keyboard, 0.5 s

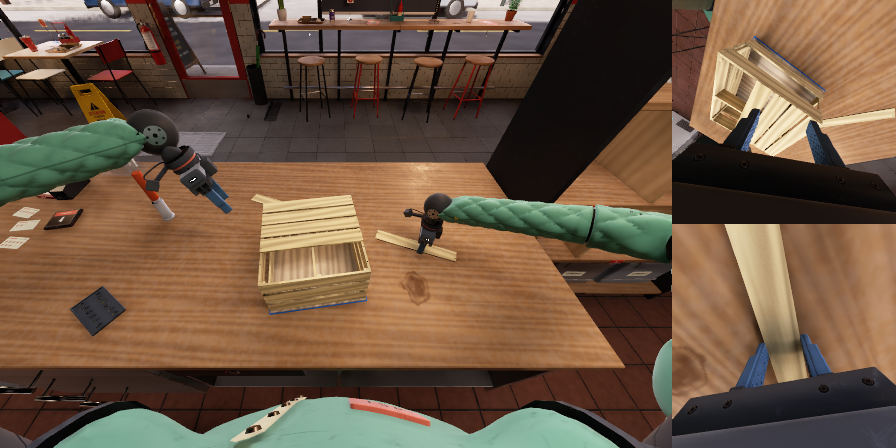R 327 747 551, 0 100 0, 35 0 94, 45. L -296 440 469, 39 92 -1, -45 20 87, 66. Base. Head 0 48. Camera 1519, 0 75 66, 100 0 0

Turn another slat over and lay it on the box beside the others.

R> a11 r38 q4 j4 x10 L> d72 r14 w6 k8 q13 l16
